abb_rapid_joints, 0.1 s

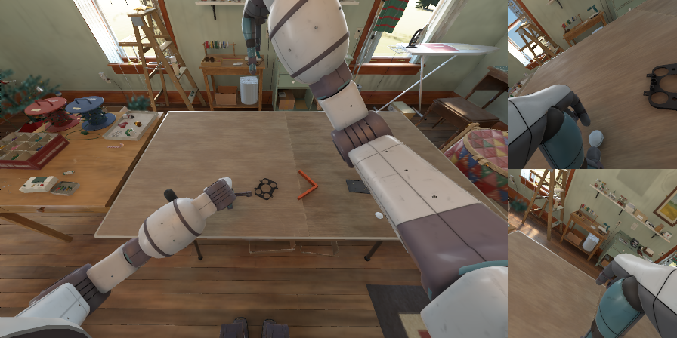R joints 87 10 -37 92 29 -113 40, 794 3 1296, 0 0 -100, 100 0 0, 85, tips 21 -14 152, 21 129 153, 9 54 93. L joints 34 34 -48 118 3 -87 67, 571 120 787, 0 0 -100, -97 -25 0, 25, tips 24 -26 134, 25 -90 135, 9 -54 93. Torso joints 524. Base. Head 0 50. Camera 159 0 1494, 64 0 -77, 0 -100 0
T_ROB_R: MoveAbsJ [87.2,10.1,-36.8,91.8,29.1,-112.5,39.9], vmax, fine, tool0;
T_ROB_R: g_MoveTo 85.2;
T_ROB_R: Set_thumb [21.4,-13.9,151.8];
T_ROB_R: Set_index [21.5,129.2,152.6];
T_ROB_R: Set_middle [8.7,54.2,93.1];
T_ROB_L: MoveAbsJ [34.1,34.4,-47.9,117.9,2.5,-87.3,67.3], vmax, fine, tool0;
T_ROB_L: g_MoveTo 25.3;
T_ROB_L: Set_thumb [23.7,-26.5,133.7];
T_ROB_L: Set_index [24.8,-90.0,135.1];
T_ROB_L: Set_middle [8.7,-54.3,92.8];
Set_torso [523.6];
Set_base [0.0,0.0,0.0];
Set_head [0.0,50.1];

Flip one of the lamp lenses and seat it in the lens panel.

T_ROB_R: g_MoveTo 85.4;
T_ROB_R: Set_thumb [21.3,-13.4,152.0];
T_ROB_R: Set_index [21.4,129.4,152.5];
T_ROB_R: Set_middle [8.8,54.1,93.4];
T_ROB_L: MoveAbsJ [34.2,34.2,-47.9,117.0,2.5,-86.5,67.2], vmax, fine, tool0;
T_ROB_L: Set_thumb [23.8,-26.4,133.7];
T_ROB_L: Set_index [24.3,-90.0,135.2];
T_ROB_L: Set_middle [8.8,-54.3,92.9];
Set_base [0.1,-0.1,0.0];
Set_head [0.1,50.2];
